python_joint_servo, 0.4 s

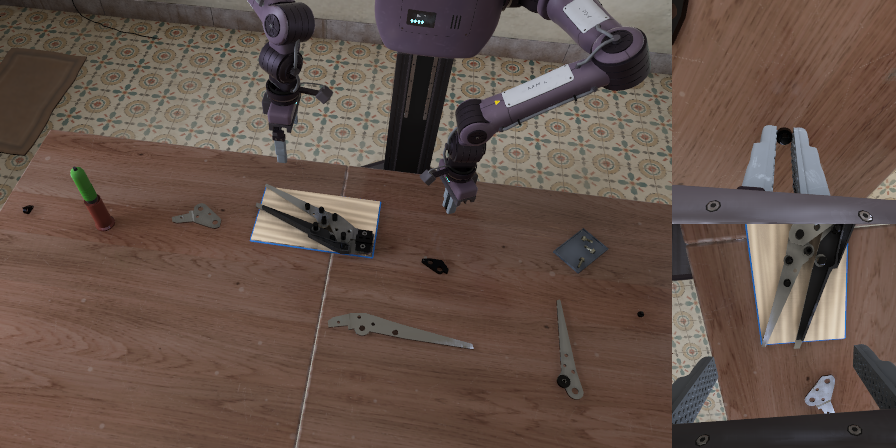R joints 137 58 -134 116 -78 20 52, 419 -291 257, 0 0 -100, 100 0 0, 110. L joints 98 25 -124 109 -59 -2 -72, 399 98 63, 1 0 -100, -89 -46 -1, 12. Torso joints 726. Base. Camera 1279 -61 1170, -57 -8 -81, -15 99 1
right.servo_j([2.396, 1.010, -2.337, 2.033, -1.359, 0.350, 0.901])
right.gripper.move(0.110)
left.servo_j([1.715, 0.435, -2.165, 1.895, -1.023, -0.044, -1.256])
left.gripper.move(0.012)
torso.move(0.726)
base.move(0.000, 0.000, 0.000)

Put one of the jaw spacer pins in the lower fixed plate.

right.servo_j([2.398, 1.012, -2.337, 2.035, -1.360, 0.350, 0.901])
left.servo_j([1.715, 0.435, -2.164, 1.896, -1.024, -0.043, -1.254])
left.gripper.move(0.000)
base.move(0.069, -0.036, -0.002)
